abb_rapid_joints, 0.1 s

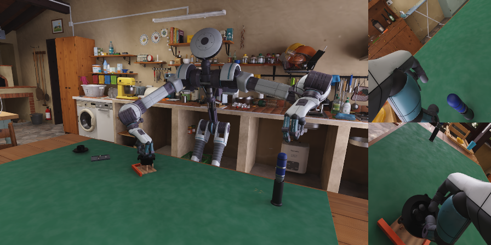R joints 75 31 -56 81 83 -69 -46, 772 -67 84, 0 -1 -100, 17 99 -1, 3, tips 24 40 133, 27 72 136, 9 56 79. L joints 75 71 -38 74 89 -68 -25, 752 657 303, 0 0 -100, -94 34 -1, 36, tips 22 -19 142, 23 -97 143, 9 -54 93. Torso joints 480. Base. Camera 1669 665 531, -86 -46 -21, -48 88 2
T_ROB_R: MoveAbsJ [75.5,31.1,-56.0,80.6,82.6,-68.5,-45.6], vmax, fine, tool0;
T_ROB_R: g_MoveTo 3.2;
T_ROB_R: Set_thumb [24.3,40.4,133.3];
T_ROB_R: Set_index [26.9,72.3,136.0];
T_ROB_R: Set_middle [8.9,55.7,78.7];
T_ROB_L: MoveAbsJ [75.4,70.6,-37.6,74.2,89.2,-68.2,-25.1], vmax, fine, tool0;
T_ROB_L: g_MoveTo 36.3;
T_ROB_L: Set_thumb [22.4,-18.8,142.0];
T_ROB_L: Set_index [23.0,-97.0,142.7];
T_ROB_L: Set_middle [8.7,-53.9,92.5];
Set_torso [480.4];
Set_base [0.0,0.0,0.0];

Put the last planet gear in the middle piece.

T_ROB_R: MoveAbsJ [75.5,31.1,-56.0,80.5,82.6,-68.5,-45.7], vmax, fine, tool0;
T_ROB_R: g_MoveTo 0.1;
T_ROB_R: Set_thumb [25.2,46.4,131.0];
T_ROB_R: Set_index [28.0,66.5,133.5];
T_ROB_R: Set_middle [8.9,55.7,78.6];
T_ROB_L: g_MoveTo 36.2;
T_ROB_L: Set_thumb [22.0,-19.2,141.5];
T_ROB_L: Set_index [23.2,-96.8,142.6];
T_ROB_L: Set_middle [8.7,-54.1,91.8];
Set_base [-0.1,0.0,0.0];
